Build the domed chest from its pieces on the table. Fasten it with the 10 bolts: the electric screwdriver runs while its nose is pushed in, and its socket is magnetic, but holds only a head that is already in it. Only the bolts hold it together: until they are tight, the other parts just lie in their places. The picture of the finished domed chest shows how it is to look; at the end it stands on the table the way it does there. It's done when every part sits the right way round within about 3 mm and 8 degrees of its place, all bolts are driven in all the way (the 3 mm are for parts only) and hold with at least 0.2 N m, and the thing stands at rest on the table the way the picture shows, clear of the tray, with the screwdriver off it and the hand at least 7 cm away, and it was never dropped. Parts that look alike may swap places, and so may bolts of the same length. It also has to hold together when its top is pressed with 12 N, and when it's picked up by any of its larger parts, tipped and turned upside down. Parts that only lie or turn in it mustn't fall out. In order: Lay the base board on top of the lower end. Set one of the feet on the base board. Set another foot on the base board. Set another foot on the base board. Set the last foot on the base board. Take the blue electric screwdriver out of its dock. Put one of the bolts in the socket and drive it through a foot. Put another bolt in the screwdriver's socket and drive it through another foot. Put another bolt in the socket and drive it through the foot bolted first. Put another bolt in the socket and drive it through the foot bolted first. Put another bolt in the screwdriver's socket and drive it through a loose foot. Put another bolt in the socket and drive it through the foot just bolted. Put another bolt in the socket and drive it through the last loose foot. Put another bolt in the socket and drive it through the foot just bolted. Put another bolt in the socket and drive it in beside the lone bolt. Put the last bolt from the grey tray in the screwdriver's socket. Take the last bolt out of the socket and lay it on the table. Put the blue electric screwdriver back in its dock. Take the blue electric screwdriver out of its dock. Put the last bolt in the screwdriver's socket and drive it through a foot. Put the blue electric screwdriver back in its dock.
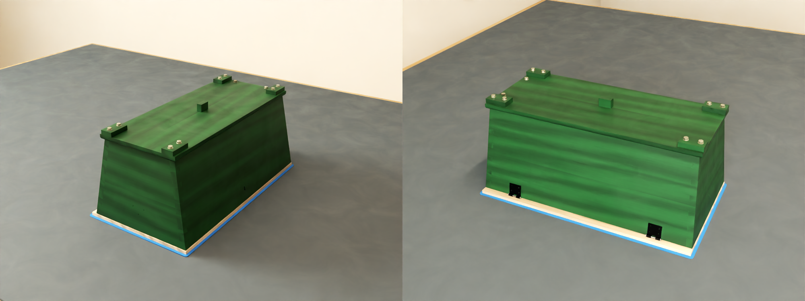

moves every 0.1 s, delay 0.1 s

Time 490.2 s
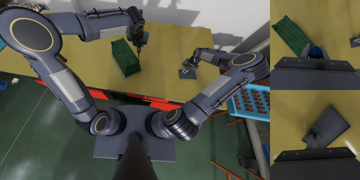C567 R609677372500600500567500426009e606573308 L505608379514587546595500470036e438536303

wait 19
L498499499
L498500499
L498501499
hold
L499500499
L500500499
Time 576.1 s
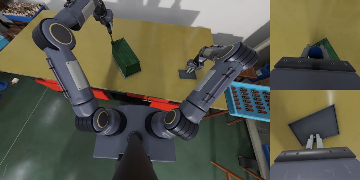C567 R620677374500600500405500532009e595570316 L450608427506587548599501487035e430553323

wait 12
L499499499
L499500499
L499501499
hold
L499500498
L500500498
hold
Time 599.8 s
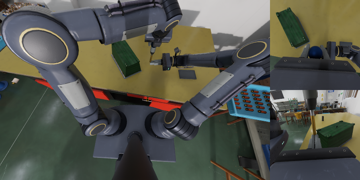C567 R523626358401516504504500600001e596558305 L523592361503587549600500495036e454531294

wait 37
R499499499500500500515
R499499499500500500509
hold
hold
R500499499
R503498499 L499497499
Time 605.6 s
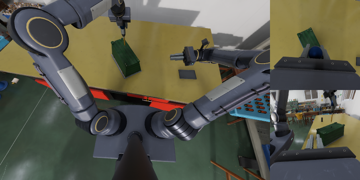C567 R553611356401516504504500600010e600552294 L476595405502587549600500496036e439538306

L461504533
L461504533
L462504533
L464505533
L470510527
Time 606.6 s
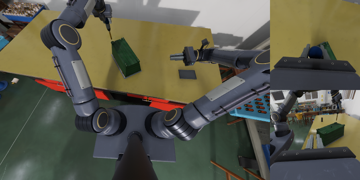C567 R553611356401516504504500600010e600552293 L447604432502587549600500496036e433556326

hold
hold
L500498498
hold
hold
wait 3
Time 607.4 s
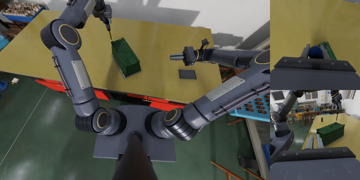C567 R553611356401516504504500600010e600552293 L447604432502587549600500496036e433556326

hold
hold
hold
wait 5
L500499498
L500500498
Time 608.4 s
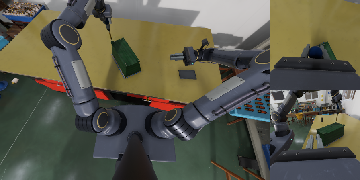C567 R553611356401516504504500600010e600552293 L447604432502587549600500496036e433556326

L500501497
L500501498
L500501499
L500501499
L499501499
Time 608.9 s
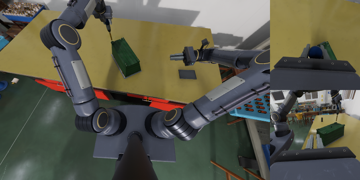C567 R553611356401516504504500600010e600552293 L447606431502587549600500496036e433555325

L499500500
L500500500
L500500499
L500500499
hold
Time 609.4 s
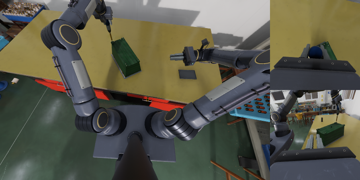C567 R553611356401516504504500600010e600552293 L447607432502587549600500496036e433556326

hold
L500500498
hold
hold
L499499499
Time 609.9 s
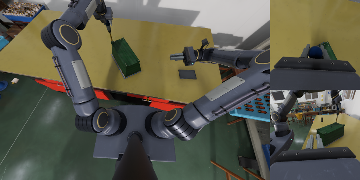C567 R553611356401516504504500600010e600552293 L448607432501587549600501496036e433556326

hold
hold
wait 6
L500500498
L500503498
L499505498
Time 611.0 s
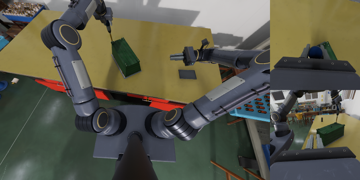C567 R553611356401516504504500600010e600552293 L447608432502587549600501496036e433556326

L499505499
L499506499
L500507499
hold
hold
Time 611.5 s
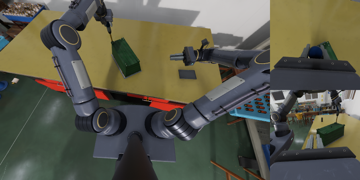C567 R553611356401516504504500600010e600552294 L447610432501587550600501496036e433556326

L499505499
hold
hold
hold
L499506499
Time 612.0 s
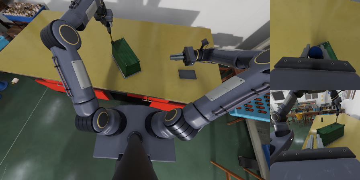C567 R553611356401516504504500600010e600552294 L447610432502587550600500496036e433556326

L499507499
hold
hold
hold
L500507499
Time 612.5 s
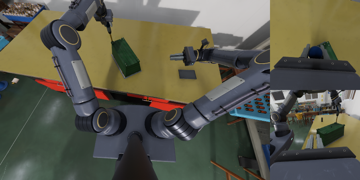C567 R552611356401516504504500600010e600552294 L447610432502587550600500496036e433556326

hold
hold
hold
hold
hold
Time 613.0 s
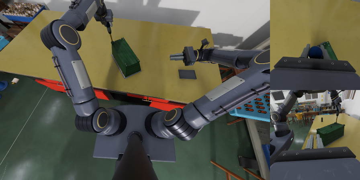C567 R552611356401516504504500600010e600552294 L447610432501587550600501496036e433556326

hold
hold
hold
hold
L499508499
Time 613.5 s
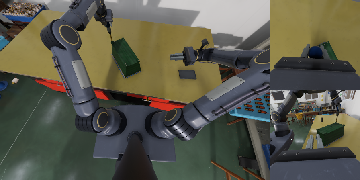C567 R553611356401516504504500600010e600552294 L447610432501587550600501496036e433556326

hold
hold
hold
hold
hold
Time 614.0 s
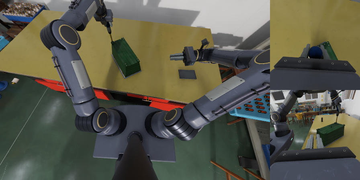C567 R554609353401516505505500600010e600550290 L449608429502587550600500495036e433554324

hold
hold
hold
hold
hold
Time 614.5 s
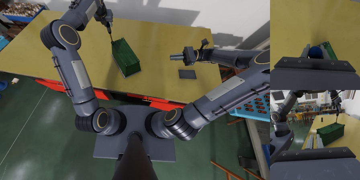C567 R554609353401516505505500600010e600550290 L449608429502587550600500495036e433554324

hold
hold
hold
hold
L500507499
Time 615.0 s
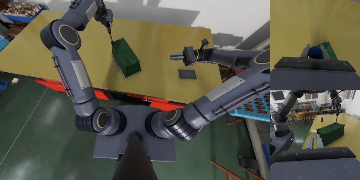C567 R554609353401516505505500600010e600550290 L449608429502587550600500495036e433554324

L499505499
L499502499
L499498499
L499496499
L499495499
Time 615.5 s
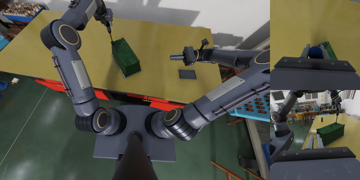C567 R552611356401516504504500600010e600552294 L447609432502587549600500496036e433556326

L499494499
hold
hold
hold
hold
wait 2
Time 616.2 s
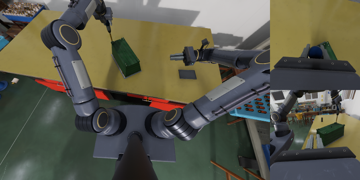C567 R553611356401516504504500600010e600552293 L447608432502587549600500496036e433556326

hold
hold
hold
hold
hold
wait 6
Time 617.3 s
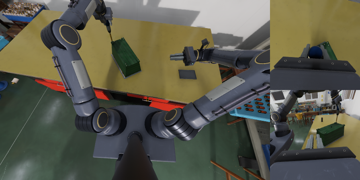C567 R553611356401516504504500600010e600552293 L447608432502587549600500496036e433556326

hold
hold
hold
hold
hold
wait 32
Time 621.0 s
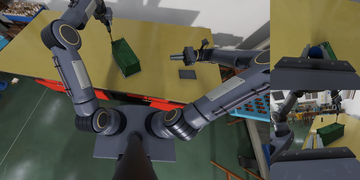C567 R553611356401516504504500600010e600552293 L447608432502587549600500496036e433556326

hold
hold
hold
hold
hold
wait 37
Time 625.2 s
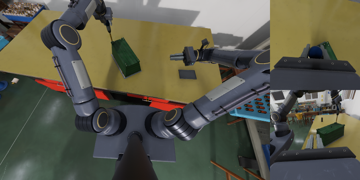C567 R553611356401516504504500600010e600552293 L447608432502587549600500496036e433556326

hold
hold
hold
hold
hold
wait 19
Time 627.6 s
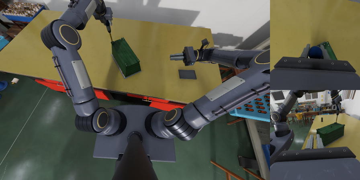C567 R553611356401516504504500600010e600552293 L447608432502587549600500496036e433556326

hold
hold
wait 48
L500498498
L500496498
L500492498
